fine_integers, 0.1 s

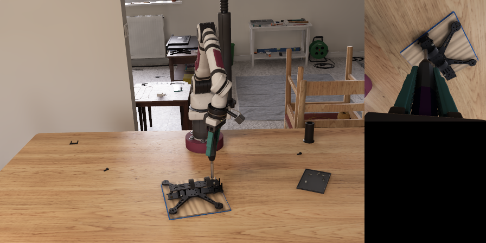R 393 45 171, -9 -17 -98, 89 -46 0, 28. Camera 1703 94 830, -92 -10 -38, -9 99 -6
39303,4458,17104,25929,15800,-2481,2789

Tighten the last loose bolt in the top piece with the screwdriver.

40675,4841,17263,26146,15478,-2499,0
